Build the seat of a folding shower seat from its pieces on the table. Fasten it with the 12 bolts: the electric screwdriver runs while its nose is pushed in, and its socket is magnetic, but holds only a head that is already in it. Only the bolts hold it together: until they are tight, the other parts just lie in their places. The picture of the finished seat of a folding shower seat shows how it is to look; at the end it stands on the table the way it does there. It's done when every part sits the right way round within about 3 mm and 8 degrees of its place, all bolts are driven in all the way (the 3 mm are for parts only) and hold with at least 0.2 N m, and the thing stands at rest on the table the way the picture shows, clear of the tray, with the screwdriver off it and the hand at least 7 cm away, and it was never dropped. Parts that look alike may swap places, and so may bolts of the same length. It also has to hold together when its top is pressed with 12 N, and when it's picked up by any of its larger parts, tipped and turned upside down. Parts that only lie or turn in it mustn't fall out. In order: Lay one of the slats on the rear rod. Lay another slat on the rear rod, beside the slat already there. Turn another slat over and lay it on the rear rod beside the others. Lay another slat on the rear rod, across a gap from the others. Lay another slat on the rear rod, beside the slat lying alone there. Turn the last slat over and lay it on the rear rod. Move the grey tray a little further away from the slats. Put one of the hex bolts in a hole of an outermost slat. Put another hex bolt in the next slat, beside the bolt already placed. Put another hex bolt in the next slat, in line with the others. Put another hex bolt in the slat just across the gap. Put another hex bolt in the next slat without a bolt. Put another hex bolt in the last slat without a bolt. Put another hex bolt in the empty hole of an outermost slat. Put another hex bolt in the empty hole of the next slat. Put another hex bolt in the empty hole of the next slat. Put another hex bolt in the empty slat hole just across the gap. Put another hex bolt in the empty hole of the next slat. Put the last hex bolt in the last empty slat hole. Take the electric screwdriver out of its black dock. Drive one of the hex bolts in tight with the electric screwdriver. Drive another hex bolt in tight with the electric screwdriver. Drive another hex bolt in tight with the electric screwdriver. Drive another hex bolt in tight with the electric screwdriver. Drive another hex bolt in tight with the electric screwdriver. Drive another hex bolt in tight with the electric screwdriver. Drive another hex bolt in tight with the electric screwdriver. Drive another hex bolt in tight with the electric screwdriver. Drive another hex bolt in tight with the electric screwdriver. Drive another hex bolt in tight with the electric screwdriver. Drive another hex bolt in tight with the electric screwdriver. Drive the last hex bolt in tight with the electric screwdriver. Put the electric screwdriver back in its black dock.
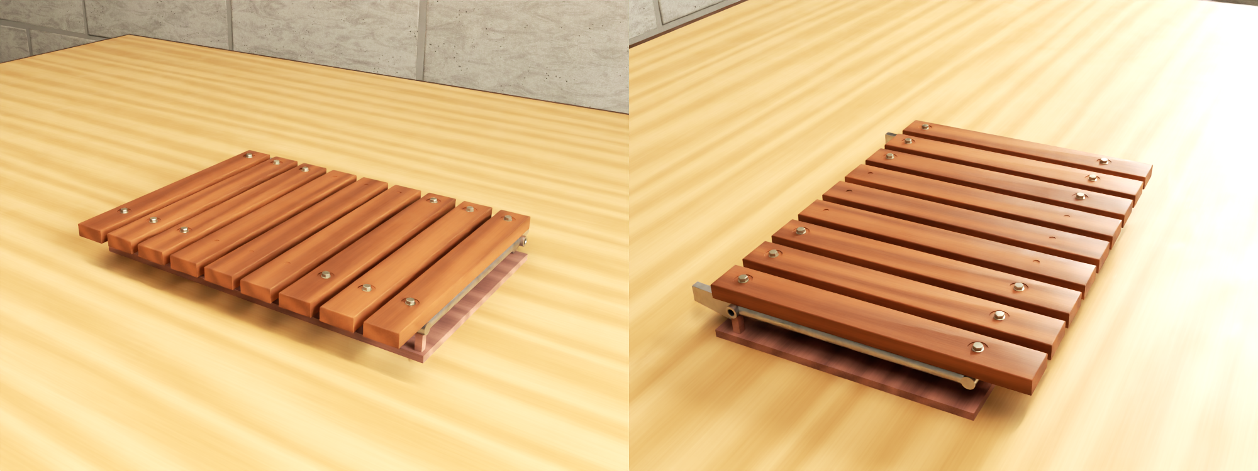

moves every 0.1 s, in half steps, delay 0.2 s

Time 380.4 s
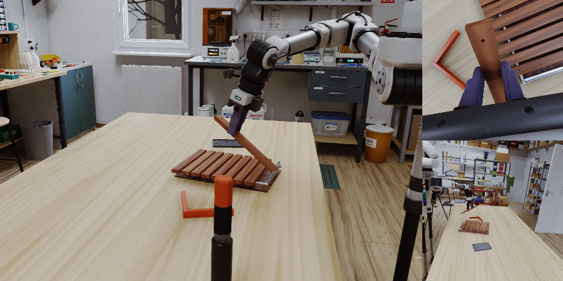C517 R515575520474595516556501583025e606503558

R534526525490536490500
R534526525488536489500
R534526525488536489500
R533524526487536491500e524522505
R533524526488536493500
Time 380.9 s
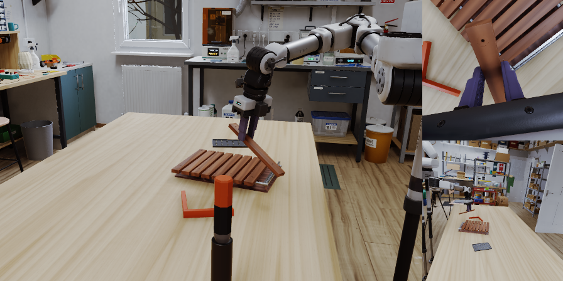C517 R525582527490599513580501560025e611506559

R534522528488536493500
R533520526488536493500
R532522528485536494500
R530524527485534497500
R530524527485534497500
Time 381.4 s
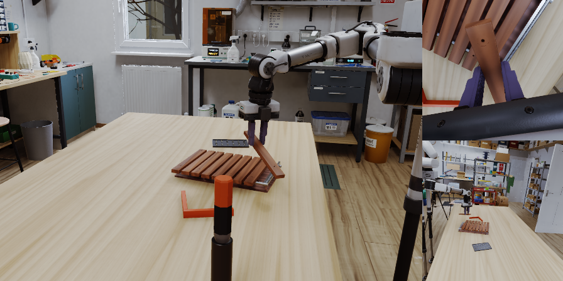C517 R534589535500600501597500526025e620511559

R532524524484536498500
R533524526486536499500
R534522528486536499500
R533522529484536501500
R533524529486534502500
